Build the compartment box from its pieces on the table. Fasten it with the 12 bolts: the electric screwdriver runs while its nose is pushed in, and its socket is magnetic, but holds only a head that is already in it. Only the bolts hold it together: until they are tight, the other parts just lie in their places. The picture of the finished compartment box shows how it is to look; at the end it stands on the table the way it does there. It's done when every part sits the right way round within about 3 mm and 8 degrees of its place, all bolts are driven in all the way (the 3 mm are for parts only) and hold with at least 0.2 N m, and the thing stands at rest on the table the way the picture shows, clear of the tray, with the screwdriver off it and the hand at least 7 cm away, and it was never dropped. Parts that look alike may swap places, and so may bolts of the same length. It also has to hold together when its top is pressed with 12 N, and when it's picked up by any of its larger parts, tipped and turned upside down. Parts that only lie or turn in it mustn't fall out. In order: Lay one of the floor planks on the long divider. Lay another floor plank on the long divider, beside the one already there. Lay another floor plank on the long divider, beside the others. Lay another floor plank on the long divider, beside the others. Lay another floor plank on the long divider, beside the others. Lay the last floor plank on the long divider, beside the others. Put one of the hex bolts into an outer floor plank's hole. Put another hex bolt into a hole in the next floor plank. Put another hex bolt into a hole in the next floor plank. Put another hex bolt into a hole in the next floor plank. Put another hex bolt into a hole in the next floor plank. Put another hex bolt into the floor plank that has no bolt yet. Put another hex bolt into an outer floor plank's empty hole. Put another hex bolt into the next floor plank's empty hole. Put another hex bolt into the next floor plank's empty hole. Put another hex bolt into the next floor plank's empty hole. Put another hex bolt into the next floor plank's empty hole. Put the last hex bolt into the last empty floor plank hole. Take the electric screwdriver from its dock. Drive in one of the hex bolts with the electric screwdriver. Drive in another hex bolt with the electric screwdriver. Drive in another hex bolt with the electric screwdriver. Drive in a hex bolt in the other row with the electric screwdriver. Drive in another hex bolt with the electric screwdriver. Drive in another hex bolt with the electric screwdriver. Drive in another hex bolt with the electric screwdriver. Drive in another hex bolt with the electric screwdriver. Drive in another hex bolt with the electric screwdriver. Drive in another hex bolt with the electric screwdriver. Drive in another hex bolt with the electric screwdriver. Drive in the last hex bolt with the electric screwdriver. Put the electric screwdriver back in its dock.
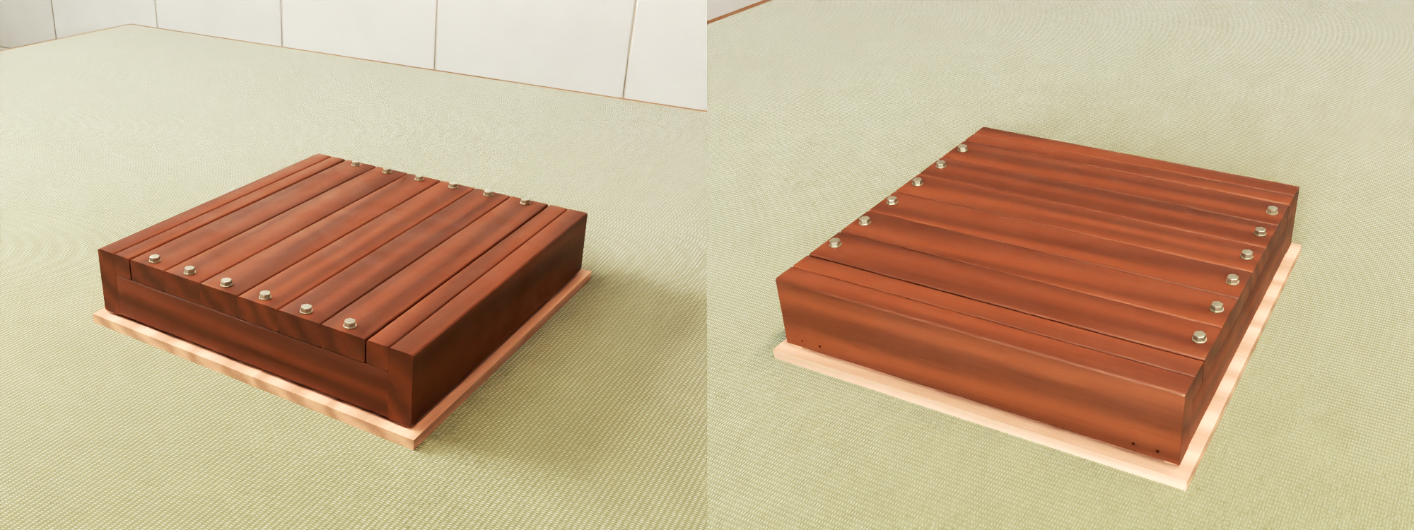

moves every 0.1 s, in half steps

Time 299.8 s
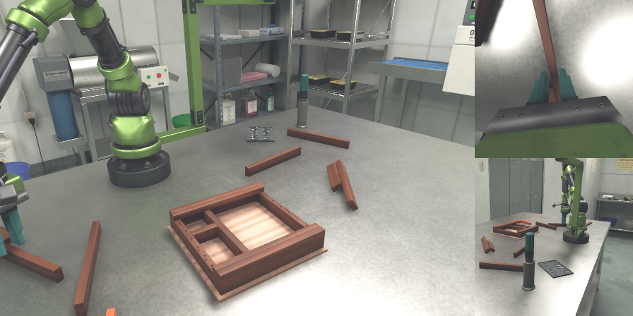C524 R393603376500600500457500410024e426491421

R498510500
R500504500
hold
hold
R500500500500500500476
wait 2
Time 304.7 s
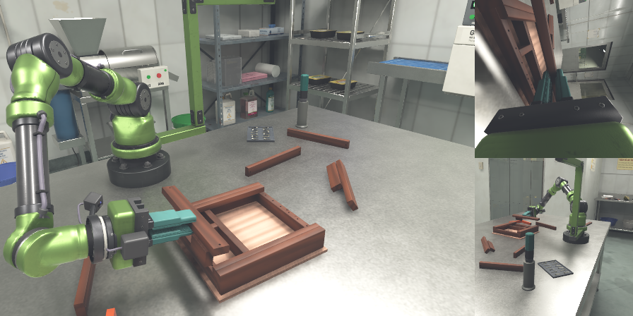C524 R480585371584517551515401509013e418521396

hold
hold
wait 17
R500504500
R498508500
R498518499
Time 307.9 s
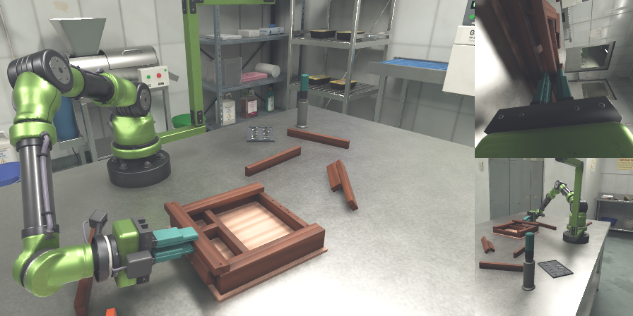C524 R480594371584518551516402510017e418526393

R500500500500500500510
hold
hold
hold
hold
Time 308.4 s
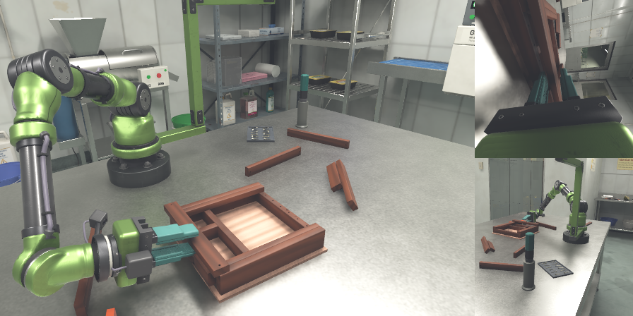C524 R480594371584518551516402510027e418526393

R498500499
R495500497
R490496494499500502500
R488490493496500507504
R488482493487500522500
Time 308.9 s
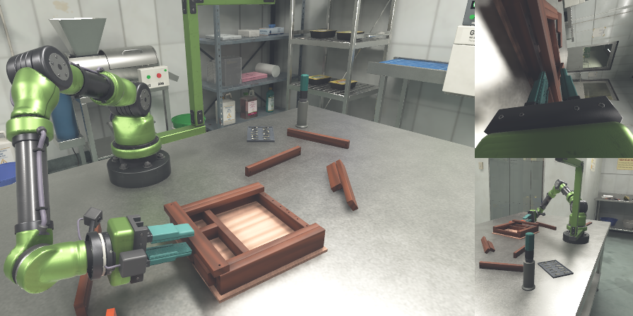C524 R478593370583523550520403512027e418525394

R493476496478500538510
R494472501469498552500
R494474510462498564500
R493480522457500572500
R490490535455500572500
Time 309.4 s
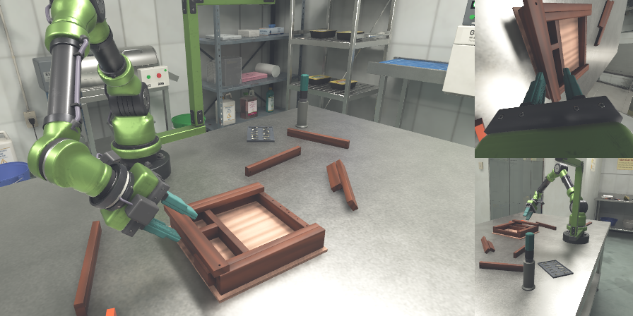C524 R476587373555576534566436539037e432498411

R489502542457500570500
R489510540460500567500
R493514532467500559500
R497516523471500550500
R499516515480500536500
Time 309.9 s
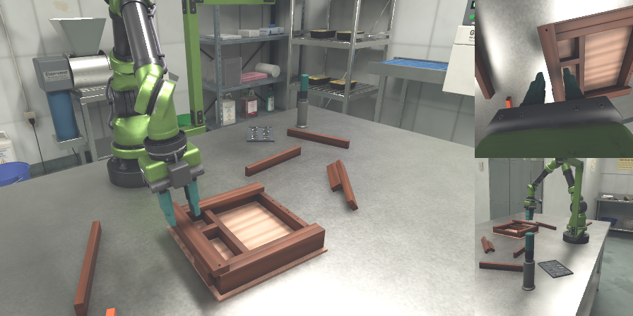C524 R474590381506600504585492552037e445485434

R501514506487500522500
R502508501494500512500
hold
hold
hold
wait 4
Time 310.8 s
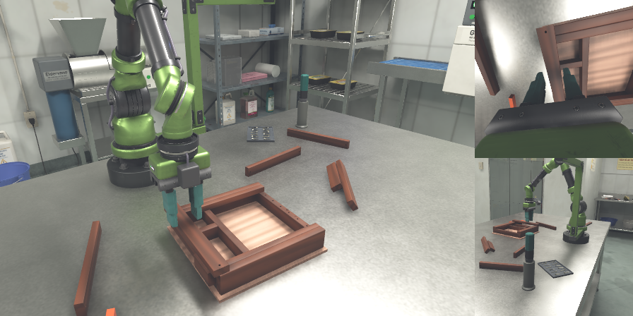C524 R475591382499600500585501552037e448485436

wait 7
R500502500
R500504500
R500506500500500500503
R500510500
R500512502
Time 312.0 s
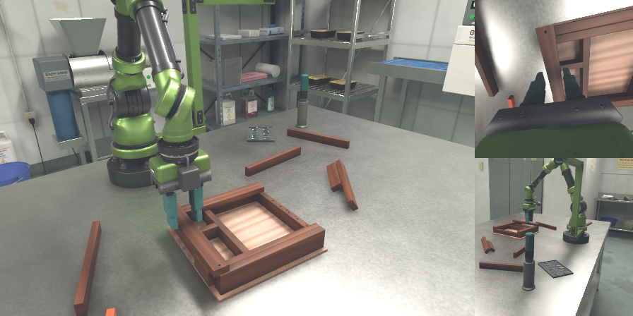C524 R475593382499600500585501552037e449485435

R500512502
R500508502498502500495
R500506500
R502504500
hold
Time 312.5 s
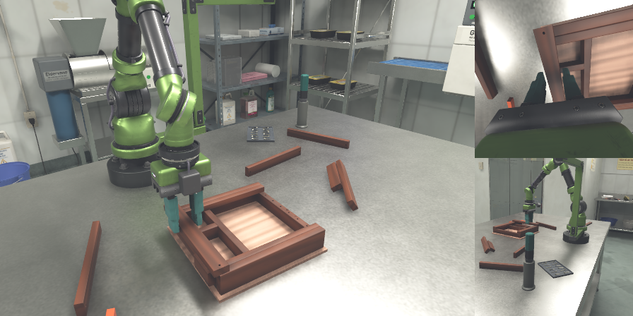C524 R475595382499600500586501551035e449486435

hold
R500500500502500500465
hold
R500500500500500500500
hold
